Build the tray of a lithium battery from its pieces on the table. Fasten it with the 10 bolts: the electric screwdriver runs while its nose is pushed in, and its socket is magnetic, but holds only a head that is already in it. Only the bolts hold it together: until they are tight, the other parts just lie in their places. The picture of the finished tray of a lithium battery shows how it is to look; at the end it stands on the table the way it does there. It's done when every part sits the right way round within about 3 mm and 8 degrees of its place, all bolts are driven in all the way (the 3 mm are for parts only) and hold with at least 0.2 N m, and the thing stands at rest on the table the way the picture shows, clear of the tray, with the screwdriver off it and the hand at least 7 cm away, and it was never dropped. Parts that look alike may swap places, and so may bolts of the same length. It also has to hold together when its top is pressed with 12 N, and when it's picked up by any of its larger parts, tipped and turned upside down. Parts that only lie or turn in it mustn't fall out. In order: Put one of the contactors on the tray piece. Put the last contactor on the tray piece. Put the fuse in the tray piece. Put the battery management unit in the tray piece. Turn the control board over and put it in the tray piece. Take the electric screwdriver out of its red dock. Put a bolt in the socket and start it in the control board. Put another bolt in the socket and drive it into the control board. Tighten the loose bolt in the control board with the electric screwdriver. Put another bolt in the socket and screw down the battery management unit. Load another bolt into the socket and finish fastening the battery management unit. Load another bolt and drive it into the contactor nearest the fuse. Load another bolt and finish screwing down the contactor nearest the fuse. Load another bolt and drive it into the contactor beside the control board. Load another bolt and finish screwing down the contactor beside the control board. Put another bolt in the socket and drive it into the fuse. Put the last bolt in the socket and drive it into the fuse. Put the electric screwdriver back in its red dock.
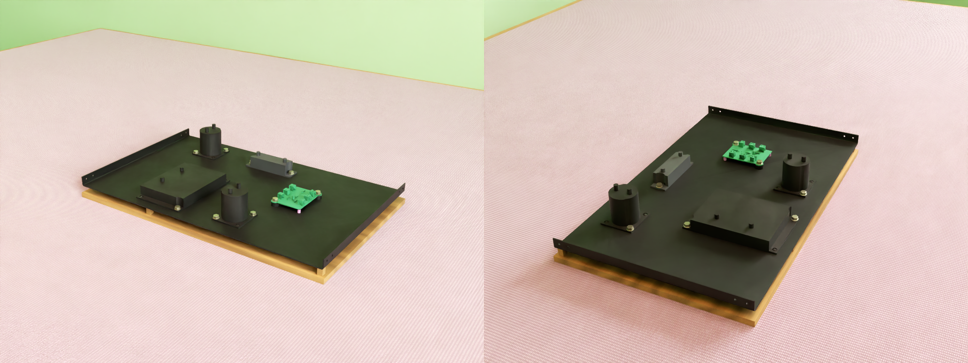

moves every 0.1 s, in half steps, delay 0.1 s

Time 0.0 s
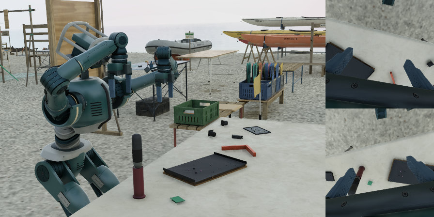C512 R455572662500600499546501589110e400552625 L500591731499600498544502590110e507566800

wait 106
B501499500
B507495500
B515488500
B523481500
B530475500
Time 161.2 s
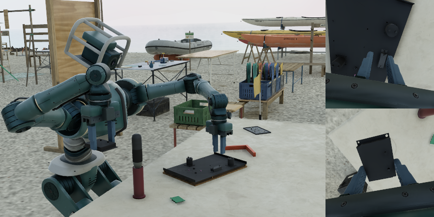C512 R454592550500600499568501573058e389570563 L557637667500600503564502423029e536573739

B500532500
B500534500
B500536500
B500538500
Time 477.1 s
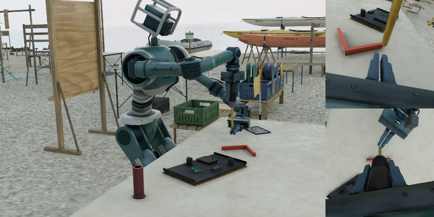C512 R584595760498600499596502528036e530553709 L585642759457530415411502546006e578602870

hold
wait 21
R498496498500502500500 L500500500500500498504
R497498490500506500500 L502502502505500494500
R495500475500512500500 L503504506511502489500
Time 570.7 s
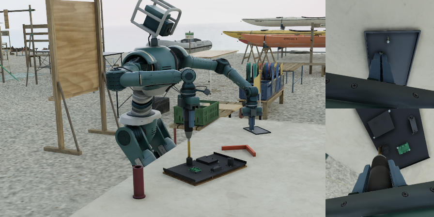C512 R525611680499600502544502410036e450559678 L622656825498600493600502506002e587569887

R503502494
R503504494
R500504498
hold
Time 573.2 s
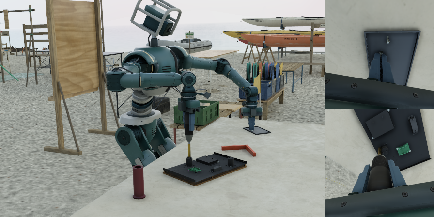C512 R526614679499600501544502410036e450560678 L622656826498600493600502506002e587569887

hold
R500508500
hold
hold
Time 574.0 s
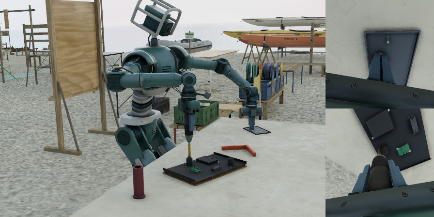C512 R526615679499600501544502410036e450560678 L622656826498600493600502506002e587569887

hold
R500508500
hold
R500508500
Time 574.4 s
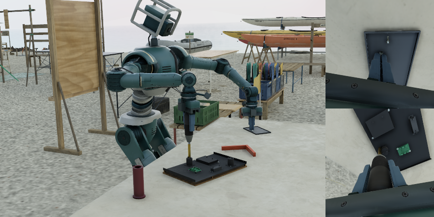C512 R526615679499600501544502410036e450560678 L622656826498600493600502506002e587569887

hold
R500508500
hold
R500508500
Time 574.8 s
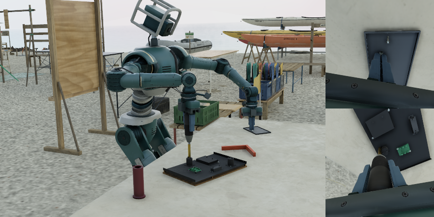C512 R526615679499600501544502410036e450560678 L622656826498600493600502506002e587569887

hold
R500508500
hold
R500508500
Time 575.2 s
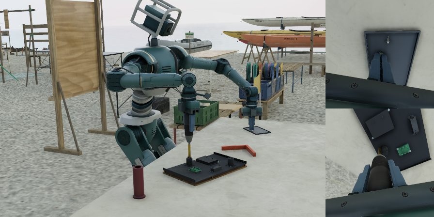C512 R526615679499600501544502410036e450560678 L622656826498600493600502506002e587569887

hold
R500508500
hold
R500510500
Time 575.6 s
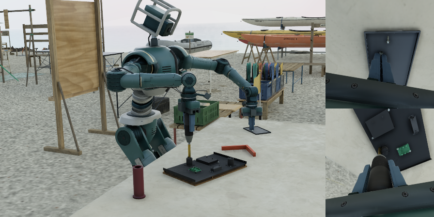C512 R526615679499600501544502410036e450560678 L622656826498600493600502506002e587569887

hold
hold
hold
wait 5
Re500550504
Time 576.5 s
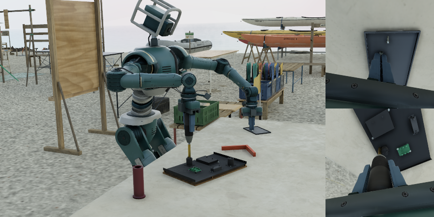C512 R526616679499600501544502410036e450560678 L622656826498600493600502506002e587569887

Le500500498
R498506498e496530504
hold
hold
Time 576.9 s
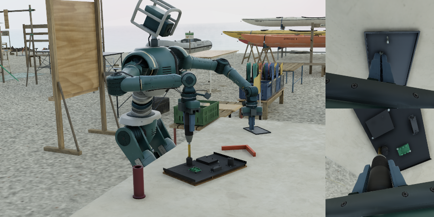C512 R526615679499600501544502410036e450565678 L623656825498600493600502506002e587569887

hold
R500508500
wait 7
R500506500 L500498498
R500502500 L500494498
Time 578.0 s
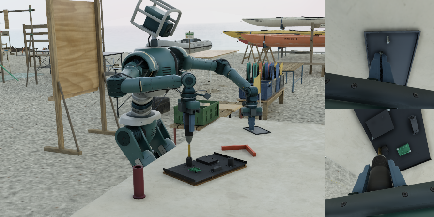C512 R526615679499600501544502410036e450566678 L622656826498600493600502506002e587570887

R500496500 L498488496498506500500
R500490500 L495484491496516500500
R502480504 L490482481492530499500
R505466511 L487482472488542501500
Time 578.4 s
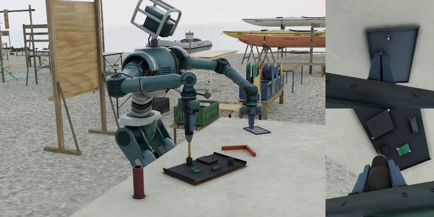C512 R526614679499600501544502410036e450566678 L622654824498600492600502498002e587569888

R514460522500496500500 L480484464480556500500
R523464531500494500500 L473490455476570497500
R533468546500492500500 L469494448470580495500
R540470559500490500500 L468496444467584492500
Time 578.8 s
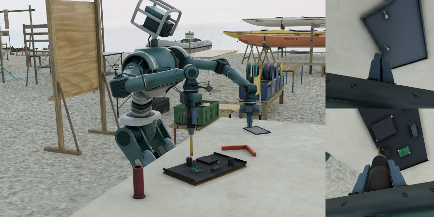C512 R529607684499600501547502412036e454566677 L617651816492598480590498456002e586569889

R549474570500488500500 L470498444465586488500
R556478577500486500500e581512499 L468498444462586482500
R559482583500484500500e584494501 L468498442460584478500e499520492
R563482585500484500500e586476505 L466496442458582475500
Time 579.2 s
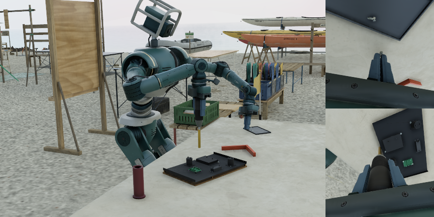C512 R540602698498600501555502416036e468570677 L611651804483591463547474416002e586574888

R563484585500484498500e587468510 L468494442455580471500
R563486585500484498500e589466516 L468496446453578469500
R563486585500484500500e590474522 L468496446452574465500
R563482585500484500500e589464530 L470490444448570460500
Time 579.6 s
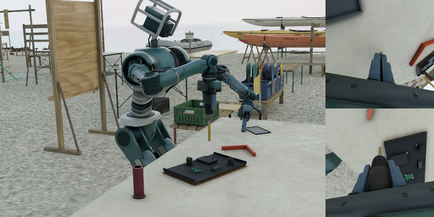C512 R553599716498600500564501423036e487564679 L604649792475581447488443419002e585580886

R561488585500484500500 L466496446446568456500e487546487
R561484583500484498500e584478541 L466492444445566454500
R559488585502484500500 L466498444445562452500
R563480583502484498500e577462555 L470490444443556450500
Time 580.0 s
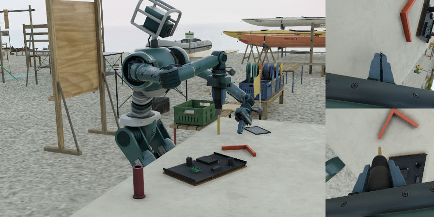C512 R566597734498600500573501431036e506559687 L597648780468566432438431462002e583589883

R561484583500484498500 L468494446441552447500e477550473
R558488579500486498500 L467494448440548445500
R551494570500488500500 L469492448440544445500
R542508557500490500500 L471496453443538448500
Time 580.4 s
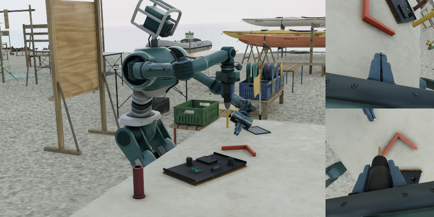C512 R578594751498600501580502440036e522552699 L591646769462548421411457516002e579600877

R533510544500492498500 L478494461453528455500
R523514531500494498500 L481496470462522462500
R512516517500496500500 L486496478473514473500
R505518509 L490498485482510484500
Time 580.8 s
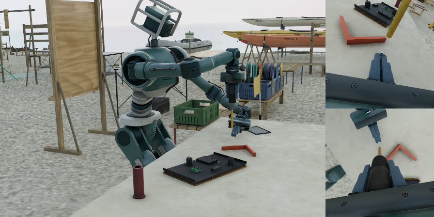C512 R585598760498600500583501444036e530553708 L586645760458532415410496543002e573610870

R502516502 L495498493491504491500
R500510502
R500504500 L500500500
R500500500
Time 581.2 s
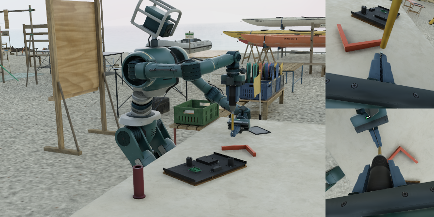C512 R585600760498600500583502444036e530555709 L585645760458531415411502545002e572611869

hold
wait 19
L500494500
L500490498
L502486498500502500500
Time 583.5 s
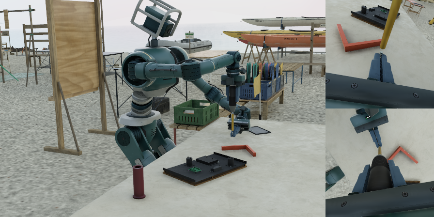C512 R585600760498600500583502444036e530555709 L585645759458531415411501545002e572610869

L500488500
L500492500
L500496500
hold
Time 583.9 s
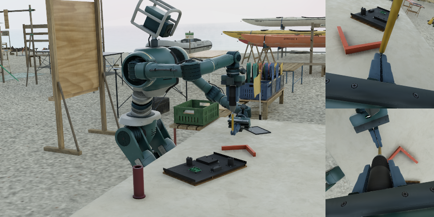C512 R585600760498600500583502444036e530555709 L585643759457531415411501546002e573610869

L500496500
hold
L500498500
hold
